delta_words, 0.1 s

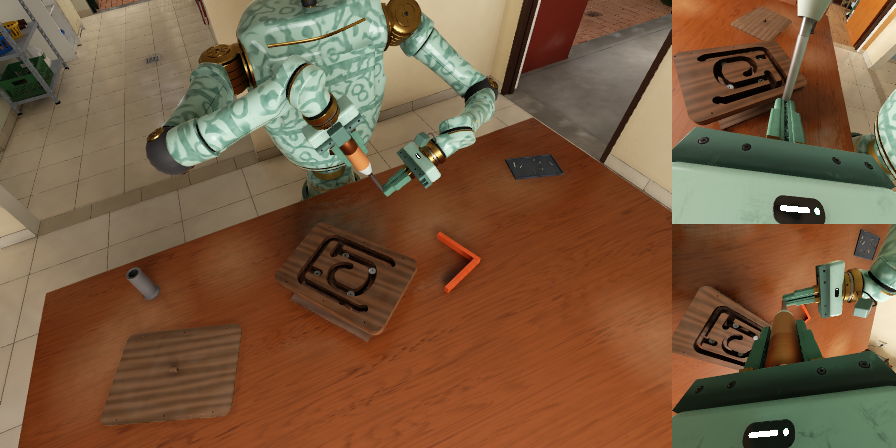R -16 500 632, 39 91 15, 84 -42 33, 34. L 55 640 659, -82 48 -32, -36 0 93, 2. Base. Camera 840, -9 75 65, 99 11 0

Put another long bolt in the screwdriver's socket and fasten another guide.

R right 1 down 1 away 1 tipaway 0 close 10 L left 2 up 3 near 1 tipaway 0 open 2
